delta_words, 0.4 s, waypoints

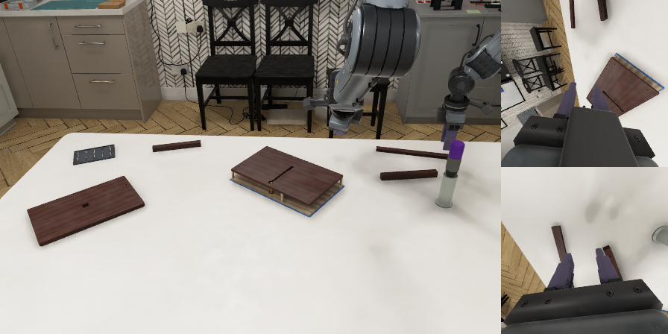R 596 717 1214, 0 100 0, -23 0 -97, 42. L 225 561 1068, 12 72 68, -39 67 -64, 32. Base. Camera 812, -3 54 84, 100 5 0

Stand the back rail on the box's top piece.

R right 1 away 1 tipaway 0 L right 1 away 1 tipaway 0 B509516464
